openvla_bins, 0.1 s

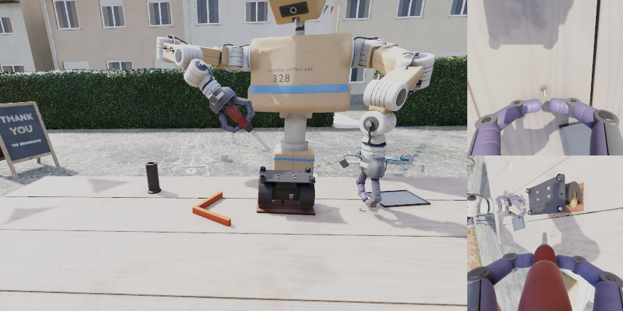R 41 -97 807, 69 73 1, -68 63 38, 23, tips 0 -21 130, 0 19 130. L 382 139 711, 2 96 28, 9 -28 95, 8, tips 0 13 130, 0 -12 131. Base. Camera 366, -2 -96 -28

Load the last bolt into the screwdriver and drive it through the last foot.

128 128 128 128 128 128 17 128 128 128 128 128 128 128 128 128 128 128 128 17 128 128 128 128 128 128 128 128 128
